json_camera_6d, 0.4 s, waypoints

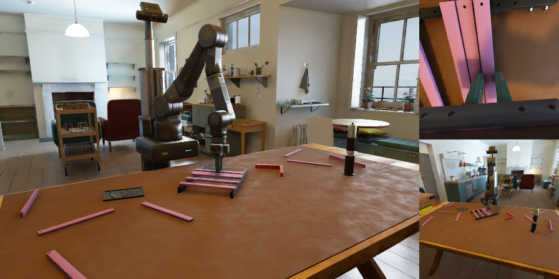R 41 133 1287, 1 98 18, 29 -18 94, 19. Base. Camera 415, -1 -98 -19
{"arm": {"position": [0.041, 0.133, 1.287], "rotation": [-0.957, -0.039, 0.286, 0.288, -0.177, 0.941], "gripper": 0.019}, "base": [0.000, 0.000, 0.000]}

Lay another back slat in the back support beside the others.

{"arm": {"position": [0.042, 0.125, 1.286], "rotation": [-0.957, -0.039, 0.286, 0.288, -0.177, 0.941], "gripper": 0.034}, "base": [0.000, 0.000, 0.000]}
